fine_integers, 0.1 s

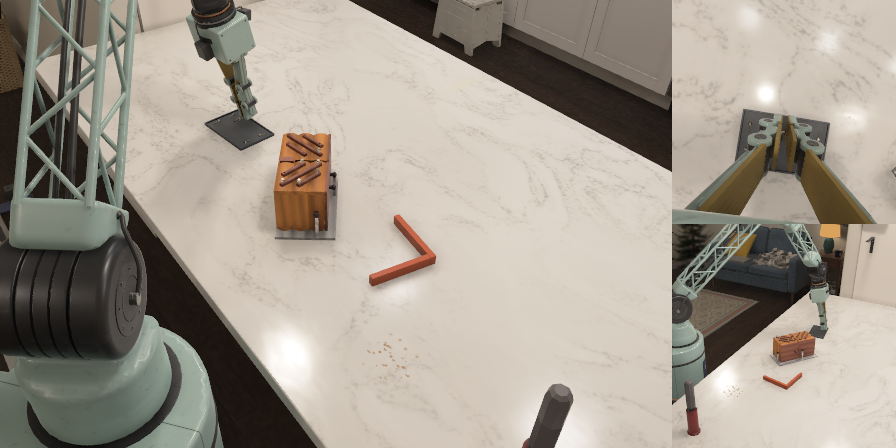R 839 123 48, 18 -12 -98, -52 -85 1, 6. Base. Camera -384 -426 822, 73 20 -65, 26 -97 0
83864,12347,4791,29425,-8276,3121,625,0,0,0

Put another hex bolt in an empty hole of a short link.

82042,11221,7525,28187,-8980,3744,548,-10,-11,2
